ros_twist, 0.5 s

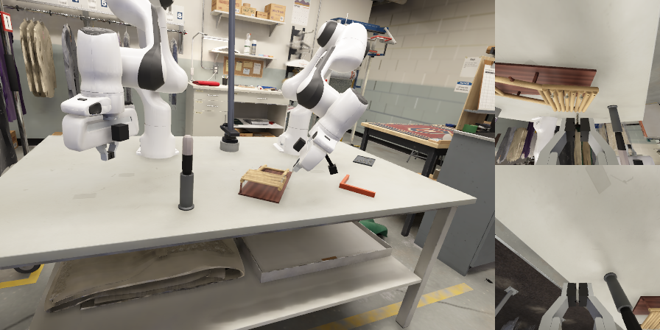R 577 -506 171, 0 1 -100, -80 60 1, 3. L 589 42 123, -27 -42 -87, 85 -53 -1, 6. Camera 1292 -425 406, -87 36 -33, 35 93 10

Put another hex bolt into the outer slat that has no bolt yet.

right_twist: {linear: {x: 0.000, y: 0.000, z: 0.000}, angular: {x: 0.00, y: 0.00, z: 0.00}}
right_gripper: {position: 0.006}
left_twist: {linear: {x: 0.019, y: -0.079, z: -0.005}, angular: {x: -0.13, y: 0.08, z: -0.16}}
left_gripper: {position: 0.004}
